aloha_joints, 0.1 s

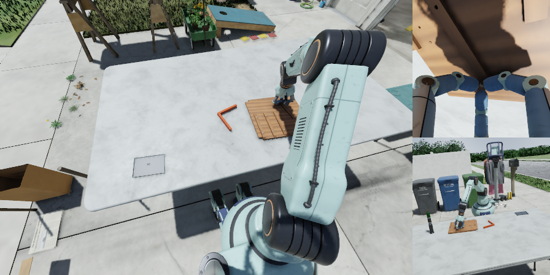R joints 30 42 81 -18 36 -54, 494 -382 29, 5 -35 -94, 78 60 -18, 10, tips 0 -13 132, 11 6 133, -11 6 132. Torso joints 180. Base. Head -14 62. Camera 41 194 650, 46 -11 -88, -24 -97 0
[0.526, 0.732, 1.416, -0.319, 0.627, -0.940, 0.07, 0.000, -0.013, 0.132, 0.011, 0.006, 0.133, -0.011, 0.006, 0.132, 0.180, 0.000, 0.000, 0.000, -0.245, 1.081]

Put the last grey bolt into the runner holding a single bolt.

[0.526, 0.731, 1.416, -0.319, 0.629, -0.941, 0.09, 0.000, -0.015, 0.132, 0.013, 0.007, 0.133, -0.013, 0.007, 0.132, 0.180, 0.000, 0.000, 0.000, -0.247, 1.079]
